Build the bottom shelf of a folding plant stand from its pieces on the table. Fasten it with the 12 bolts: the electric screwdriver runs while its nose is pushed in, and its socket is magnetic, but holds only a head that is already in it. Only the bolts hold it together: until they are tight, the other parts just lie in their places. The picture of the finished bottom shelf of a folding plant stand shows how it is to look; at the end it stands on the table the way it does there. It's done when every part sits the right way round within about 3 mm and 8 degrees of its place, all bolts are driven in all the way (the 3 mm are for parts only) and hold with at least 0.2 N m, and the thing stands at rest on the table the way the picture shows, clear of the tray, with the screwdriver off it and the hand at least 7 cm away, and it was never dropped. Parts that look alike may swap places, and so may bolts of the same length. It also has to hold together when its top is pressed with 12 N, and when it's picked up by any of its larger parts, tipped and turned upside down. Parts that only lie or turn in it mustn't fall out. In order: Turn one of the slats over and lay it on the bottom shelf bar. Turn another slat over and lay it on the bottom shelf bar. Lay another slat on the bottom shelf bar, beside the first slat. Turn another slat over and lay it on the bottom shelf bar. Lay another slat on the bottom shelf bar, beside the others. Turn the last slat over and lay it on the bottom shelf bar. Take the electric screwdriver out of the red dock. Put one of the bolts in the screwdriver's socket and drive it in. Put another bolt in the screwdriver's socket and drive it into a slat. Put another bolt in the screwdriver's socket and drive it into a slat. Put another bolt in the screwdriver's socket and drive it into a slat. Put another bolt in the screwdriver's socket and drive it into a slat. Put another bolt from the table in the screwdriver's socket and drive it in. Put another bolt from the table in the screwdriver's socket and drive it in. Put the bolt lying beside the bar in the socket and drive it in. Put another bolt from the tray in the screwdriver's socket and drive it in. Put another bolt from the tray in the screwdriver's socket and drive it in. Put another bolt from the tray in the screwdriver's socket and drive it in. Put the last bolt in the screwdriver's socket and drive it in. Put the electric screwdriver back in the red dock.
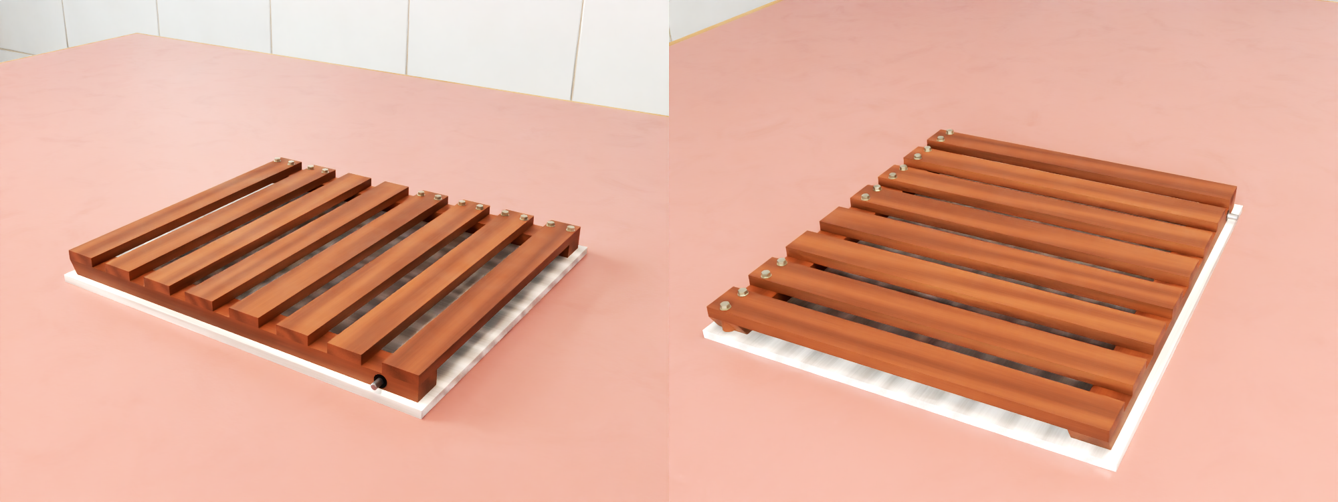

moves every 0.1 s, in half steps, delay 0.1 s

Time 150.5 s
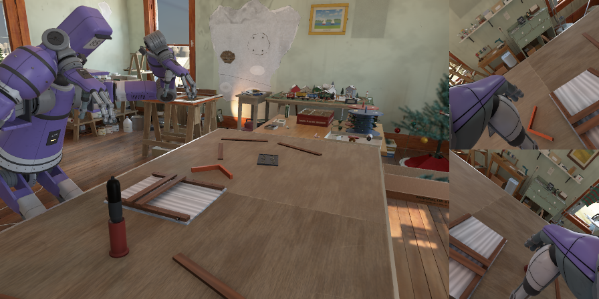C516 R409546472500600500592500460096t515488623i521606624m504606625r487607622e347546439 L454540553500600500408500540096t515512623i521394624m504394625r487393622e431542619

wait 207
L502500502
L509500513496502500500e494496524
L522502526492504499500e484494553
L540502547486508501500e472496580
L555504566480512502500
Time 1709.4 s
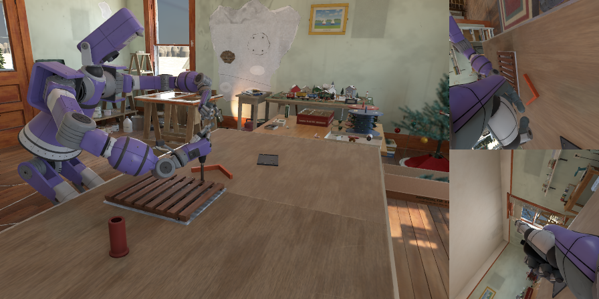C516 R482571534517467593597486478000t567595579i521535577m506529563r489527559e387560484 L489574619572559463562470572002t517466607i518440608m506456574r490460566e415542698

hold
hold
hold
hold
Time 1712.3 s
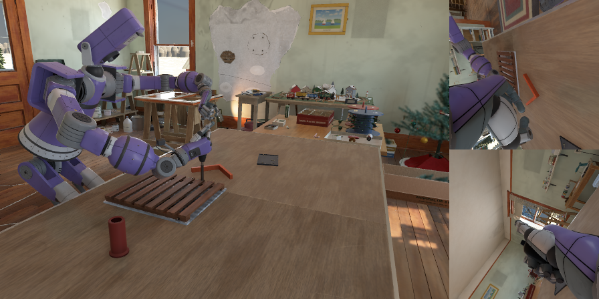C516 R482569534514466593597487481000t567595579i521534577m506529563r489527558e387559484 L490574619572559463562470572002t517466607i518440608m506456574r490460566e415542698

hold
hold
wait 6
R500494500
R500484500
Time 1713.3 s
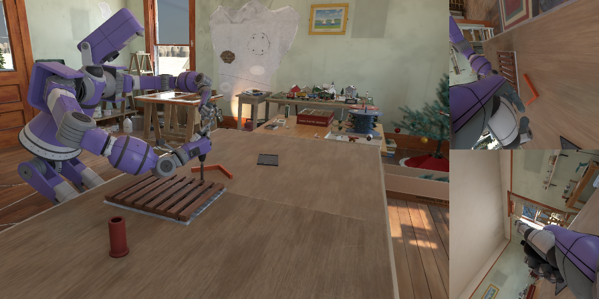C516 R482569534514466593597487481000t567595579i521534577m506529563r489527558e387559484 L489574619572559463562470572002t517466607i518440608m506456574r490460566e415542698

R500468500
R500456500
R498456500
R498466500
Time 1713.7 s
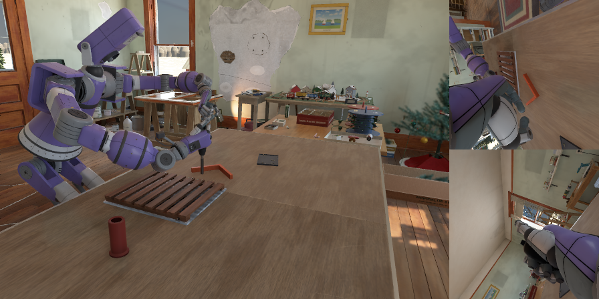C516 R482562534514465593597487481000t567595579i521534577m506529563r489527558e386557482 L489574619572559463562470572002t517466607i518440608m506456574r490460566e415542698

R500484500
hold
R500498502
hold
R500498500
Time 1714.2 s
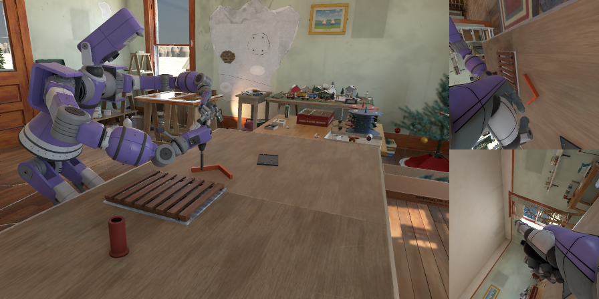C516 R482559534514466593597487481000t567595579i521534577m506529563r489527558e385555481 L489574619572559463562470572002t517466607i518440608m506456574r490460566e415542698

hold
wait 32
B502500499
B510499493
L502500500 B523497484
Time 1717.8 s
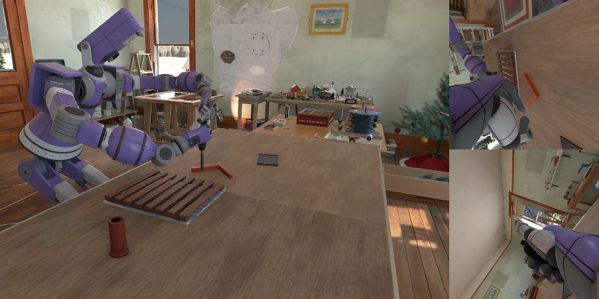C516 R482558534514466593597487480000t567595579i521534577m506529563r489527558e385555481 L490574619572559463562469572002t517466607i518440608m506456574r490460566e416542698

B537494475
B549492468
B556491463
B560490460
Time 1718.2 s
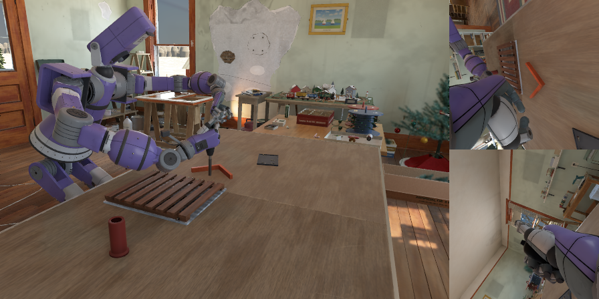C516 R493559516522466591595487473000t567595579i521534577m506529563r489527558e390555473 L507574600569559457568470567002t517466607i518440608m506456574r490460566e436542688

B561490459
B559490460
B552491464
B544492470
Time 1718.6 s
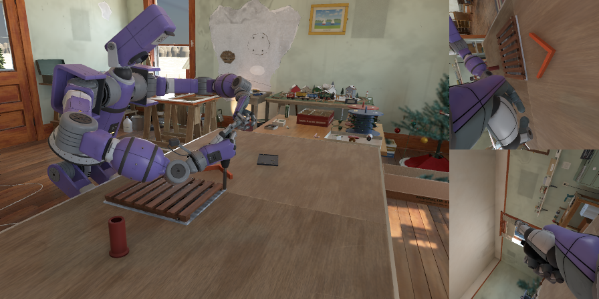C516 R507559488532466588591487461000t567595579i521534577m506529563r489527558e400554458 L531574570563559449575470558002t517466607i518440608m506456574r490460566e470542665

B533495478
B519497487
hold
hold
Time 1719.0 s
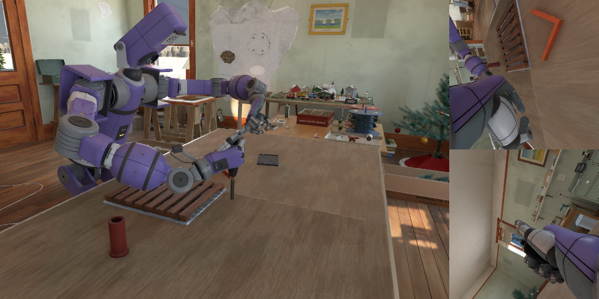C516 R512559473537466586589487456000t567595579i521534577m506529563r489527558e404554448 L542574554560559446579470554002t517466607i518440608m506456574r490460566e489542650

hold
hold
hold
hold
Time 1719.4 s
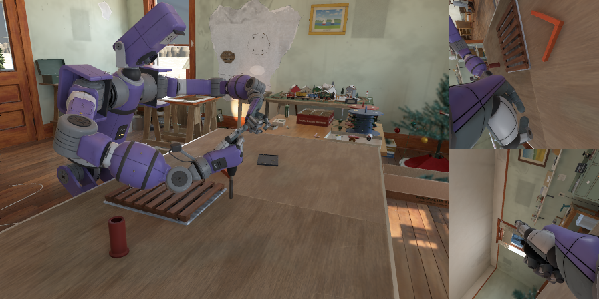C516 R511559475537466586589487456000t567595579i521534577m506529563r489527558e404555448 L540574555560559446578470554002t517466607i518440608m506456574r490460566e489542650

hold
hold
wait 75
L500500500500498500500
L502502504498494504500t500498499i500503499r500500499
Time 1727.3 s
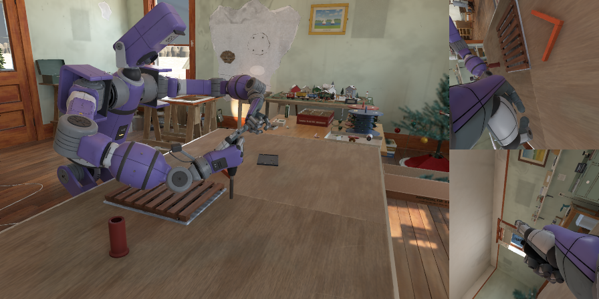C516 R511559474537466586589487456000t567595579i521534577m506529563r489527558e404555448 L541574554560559446579470554002t517466607i518440608m506456574r490460566e489542650

L502502506497488508500t501495497i501505497m500500497r500500497
L503504510495478514500t501494497i501506497
L505508512495470516500m500500497r500500497
L507510515495468518500m500500497r500500497
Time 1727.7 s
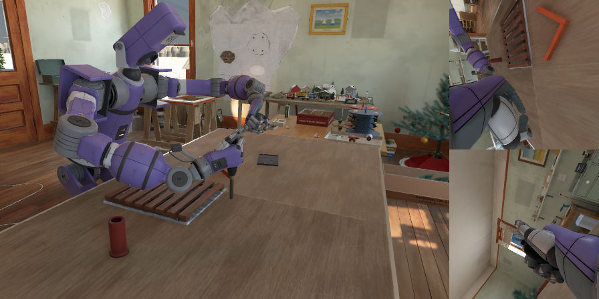C516 R511559474537466586589487456000t567595579i521534577m506529563r489527558e404555448 L541575556561561450575475562000t518462604i519444606m506456572r490460564e488542651

L507508515493468517500t499504503i499496503m500500502r500500503
L507506515493468517500m500501503
L505506514493468517500
L505506514493468517500i500499500m500500502
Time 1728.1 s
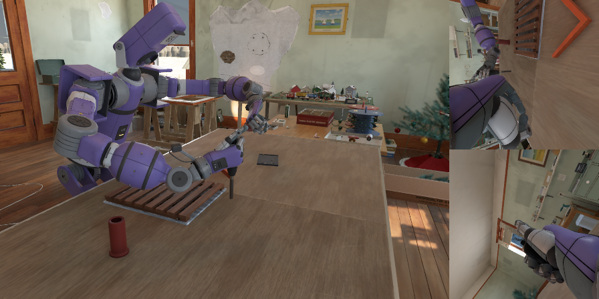C516 R511559474537466586589487456000t567595579i521534577m506529563r489527558e404555448 L543577559564567462560487579000t518463606i519443608m506457572r490460565e486542654

L505508514495468518500
L505508514494468520500e493490510
L507506515493468517500
L507504515493468517500
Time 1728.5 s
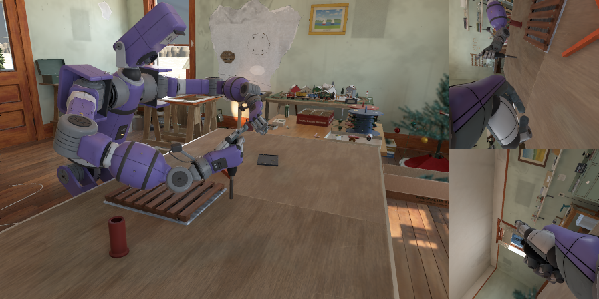C516 R511559474537466586589487456000t567595579i521534577m506529563r489527558e404554448 L544579563561575474540498591000t517464607i519442608m506457574r490460566e485541657

L507506515493470517500
L509506515493470517500
L509506515495468518500
L509506515495468518500
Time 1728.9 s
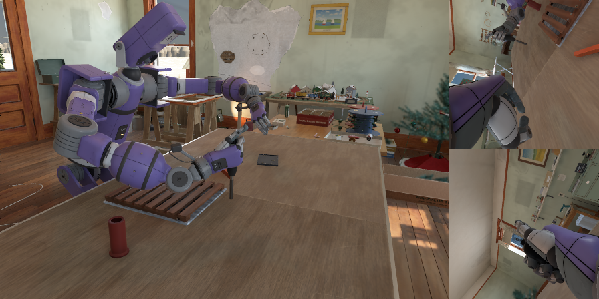C516 R511559474537466586589487456000t567595579i521534577m506529563r489527558e404554448 L545580566556581484518508598000t517465607i519442608m506457574r490460566e483540658

L509506515493468517500
L509506515493468517500
L509506517495468518500
L507506517495468518500
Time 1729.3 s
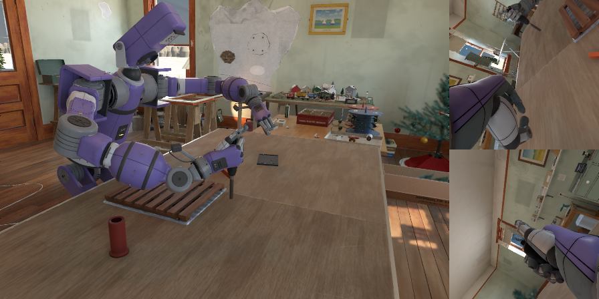C516 R511559474537466586589487456000t567595579i521534577m506529563r489527558e404554448 L547582569549587491496513599000t517465607i519442608m506457574r490460566e483540659

L507506515493468517500
L509508515492468519500e502494498
L511508517494468520500
L509506515495468518500
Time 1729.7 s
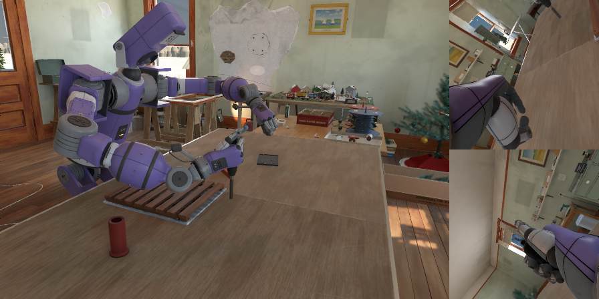C516 R511559474537466586589487456000t567595579i521534577m506529563r489527558e404555448 L548583573538593497471515594000t517464607i519442608m506457574r490460566e483540659

L509506515495468518500
L509508517493468517500
L509508517493468517500
L509508517495468518500
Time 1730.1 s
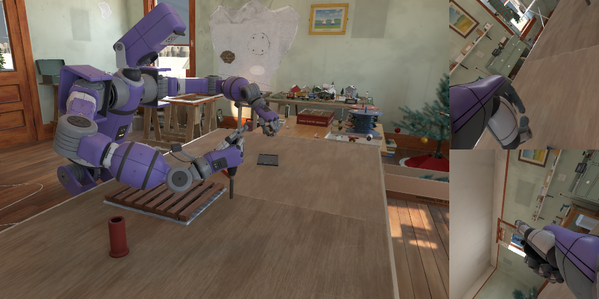C516 R511559474537466586589487456000t567595579i521534577m506529563r489527558e404555448 L550585576524597500447513584000t517464607i519442608m506457574r490460566e484539658

L509508517495468516500
L509508517495468514500
L507508517495466514500
L505508514495466512500
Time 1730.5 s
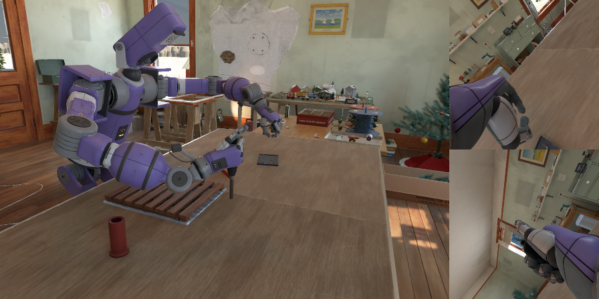C516 R511559474537466586589487456000t567595579i521534577m506529563r489527558e404555448 L551587581511599500425508566000t517464607i519442608m506457574r490460566e484540657

L505510512495466508500
L503512512498464506500e502496496
L501512512500462504500
L501510510500462500500
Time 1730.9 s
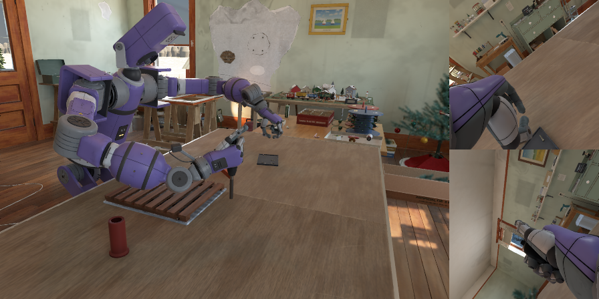C516 R511559474537466586589487456000t567595579i521534577m506529563r489527558e404554448 L552589583504600498410504543000t517465607i519442608m506457574r490460566e485540657

L501512510500464500500
L501510510500464500500
L501512510500464500500
L501512512500462500500
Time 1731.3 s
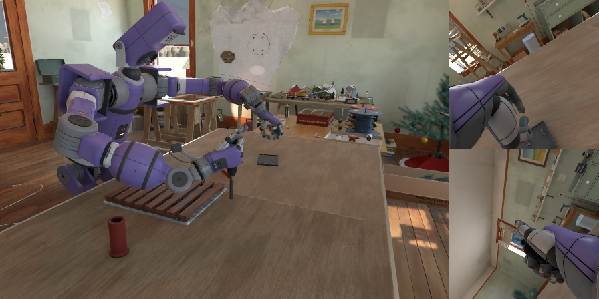C516 R511559474537466586589487456000t567595579i521534577m506529563r489527558e404554448 L552592586504600499402504517000t517464607i519442608m506457574r490460566e486541655

L499512512500462500500
L499512510502462500500e514500481
L501510510502464500500
L501510510500464500500
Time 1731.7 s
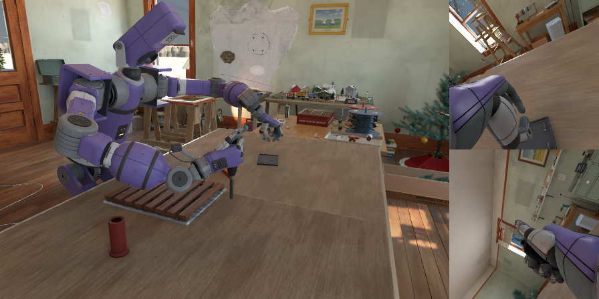C516 R511559474537466586589487456000t567595579i521534577m506529563r489527558e404554448 L552594588504600499400504493000t517464607i519442608m506457574r490460566e488542652

L501512510500464500500
L499514510502462500500
L499512508502462500500
L499512508500462500500
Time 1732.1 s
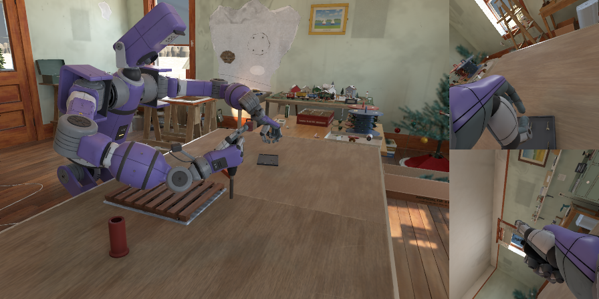C516 R511559474537466586589487456000t567595579i521534577m506529563r489527558e404555448 L553597591504600501407504462000t517464607i519442608m506457574r490460566e491543647

L501512512500464500500e512502475
L501512512500464500500
L501510510500464500500
L501512512502462500500
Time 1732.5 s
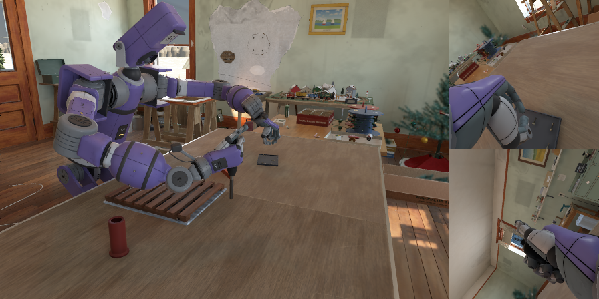C516 R511559474537466586589487456000t567595579i521534577m506529563r489527558e404554448 L553599593503600502422504438000t517464607i519442608m506457574r490460566e493544642

L503510510502462500500
L503510510500464500500
L501512510500464500500
L499512510500464500500
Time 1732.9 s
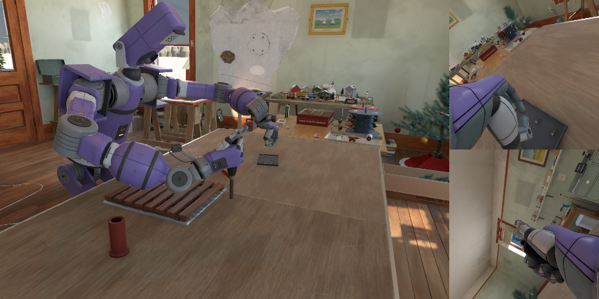C516 R511559474537466586589487456000t567595579i521534577m506529563r489527558e404554448 L553602595502600503442504419000t517464607i519442608m506457574r490460566e496546636

L501512508500464500500e508504473
L501512510500464500500
L501516510500464500500
L501530508500470500500
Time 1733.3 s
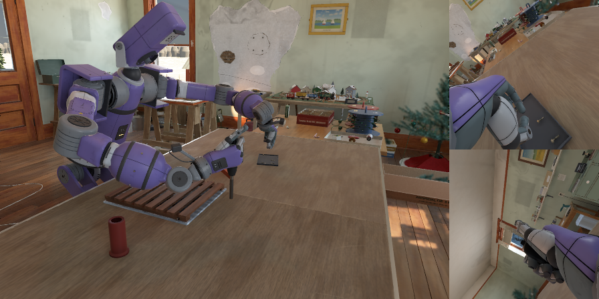C516 R511559474537466586589487456000t567595579i521534577m506529563r489527558e404554448 L554604597502600503463503407000t517464607i519442608m506457574r490460566e497548630

L502542506502476500500
L500542504
L498534502500496500500
L500518500
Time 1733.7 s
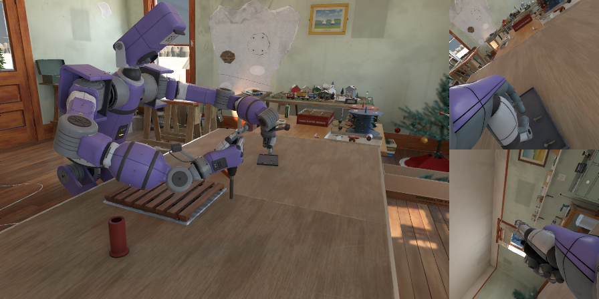C516 R511559474537466586589487456000t567595579i521534577m506529563r489527558e404554448 L554612599501600504483504401000t517464607i519442608m506457574r490460566e498553625

hold
L500500500
hold
hold
hold
